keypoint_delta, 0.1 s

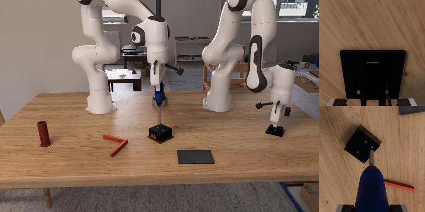R -4 354 1084, 3 100 3, -14 3 -99, 34. L 580 573 1173, 0 100 -1, 53 0 85, 49. Camera 631, 0 38 92, 100 0 0

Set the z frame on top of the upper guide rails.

R500499500495501466505499534 L501501500
